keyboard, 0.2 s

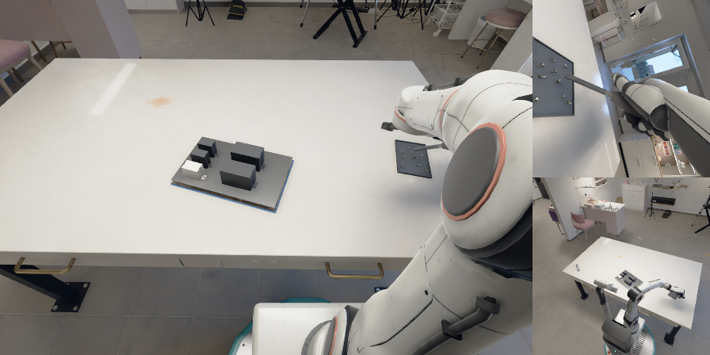R 528 495 442, 50 80 -33, 78 -25 58, 0, tips 92 135 113, 31 53 108, 8 48 85, -16 50 87, -40 54 71. Base. Head 0 50. Camera 592, 0 77 64, 100 0 0

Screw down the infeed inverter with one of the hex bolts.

> d18 r20 w26 k6 q9 l6 middle 1 0 -1
